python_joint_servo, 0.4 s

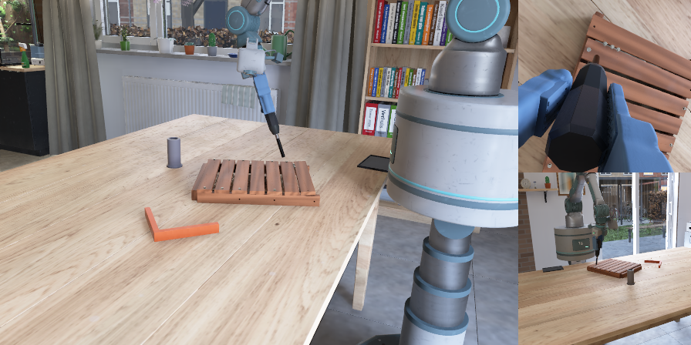R joints 1 46 97 2 58 -32, 518 2 190, -37 5 -93, -44 87 22, 29. Torso joints 285. Base. Camera 65 1122 405, 37 -87 -32, -92 -40 3
arm.servo_j([0.016, 0.810, 1.698, 0.041, 1.010, -0.554])
arm.gripper.move(0.029)
torso.move(0.285)
base.move(0.000, 0.000, 0.000)

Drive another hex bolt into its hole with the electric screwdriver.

arm.servo_j([-0.047, 0.544, 2.171, 0.057, 0.500, -0.443])
arm.gripper.move(0.000)
